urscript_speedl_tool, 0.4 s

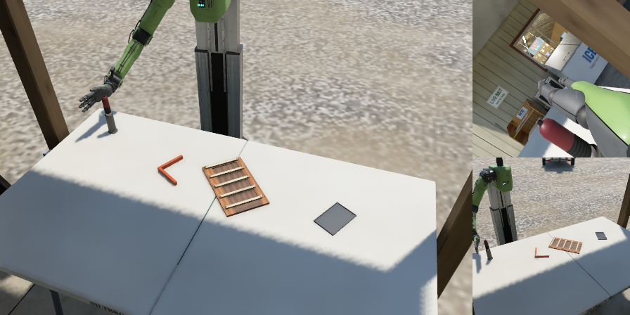R -635 1013 1608, 50 0 -86, -86 0 -50, 49, tips 69 87 86, 34 146 93, 6 157 98, -23 148 93. Base. Camera 1197, -1 65 76, 100 1 0

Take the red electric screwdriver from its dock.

speedl(in_tool([0.002, -0.047, 0.088, 0.00, 0.00, 0.00]), a=5)
rq_move(125)
set_thumb([0.000, 0.000, 0.000])
set_index([0.000, 0.000, 0.000])
set_middle([0.000, 0.000, 0.000])
set_ring([0.000, 0.000, 0.000])
set_base([0.000, 0.000, 0.000])
